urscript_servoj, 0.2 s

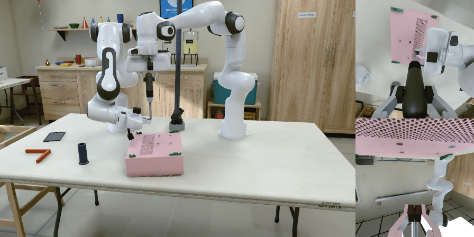R joints 19 19 -4 129 79 81 33, 483 -52 205, -33 91 -25, -94 -34 0, 1. L joints 50 3 -7 103 0 73 64, 480 -40 407, 0 1 -100, 34 -94 0, 33. Camera 1748 316 617, -94 -17 -29, -17 99 -1
servoj([0.3289, 0.3256, -0.0631, 2.2436, 1.3746, 1.4171, 0.5776]) # right
rq_move(251) # right
servoj([0.8732, 0.0582, -0.1145, 1.8029, 0.0046, 1.2799, 1.1099]) # left
rq_move(151) # left

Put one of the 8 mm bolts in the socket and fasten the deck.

servoj([0.3271, 0.3383, -0.0624, 2.2376, 1.3760, 1.4191, 0.5705]) # right
rq_move(255) # right
servoj([0.8731, 0.0580, -0.1144, 1.8142, 0.0056, 1.2674, 1.1075]) # left
rq_move(254) # left
